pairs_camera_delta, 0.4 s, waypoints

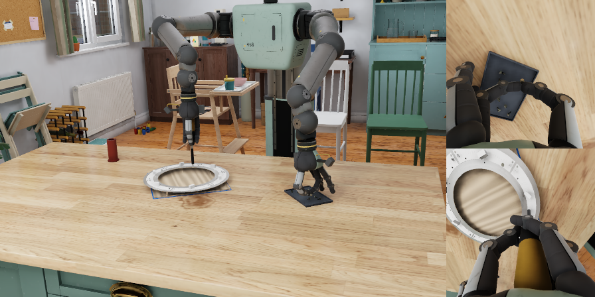R -121 -32 1871, 4 98 20, 8 -21 97, 22, tips 0 -5 144, 23 -7 140, 0 35 146, -23 -9 141. L 272 146 1565, 9 98 19, -78 19 -59, 0, tips 0 9 129, 23 -83 143, 0 -5 130, -23 -84 143. Base. Camera 622, -4 -96 -28

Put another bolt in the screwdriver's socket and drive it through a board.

R: position x=+2 y=+10 z=+3 grip=-15 thumb thumb_x=+0 thumb_y=+16 thumb_z=-9 index index_x=+0 index_y=-1 index_z=-1 middle middle_x=+0 middle_y=-27 middle_z=-8 ring ring_x=+0 ring_y=+0 ring_z=+0 | L: position x=+0 y=+0 z=+0 thumb thumb_x=+0 thumb_y=-4 thumb_z=-2 index index_x=+0 index_y=+5 index_z=+2 middle middle_x=+0 middle_y=+7 middle_z=-4 ring ring_x=+0 ring_y=+4 ring_z=+2 | base forward=+0 left=+0 turn_left=+0.0
